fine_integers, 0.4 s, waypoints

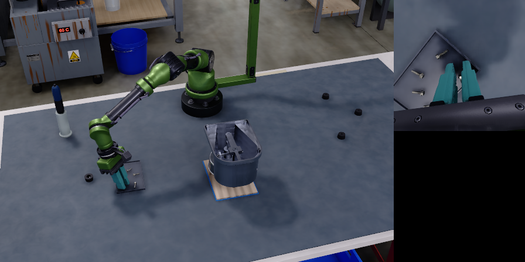R 392 -379 22, 19 21 -96, 75 -66 0, 13. Camera 1641 -423 1209, -76 19 -62, 25 97 -2
39235,-37887,2236,-27321,-12267,-3960,1329

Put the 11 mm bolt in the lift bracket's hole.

39235,-37907,1895,-27326,-12271,-3964,29
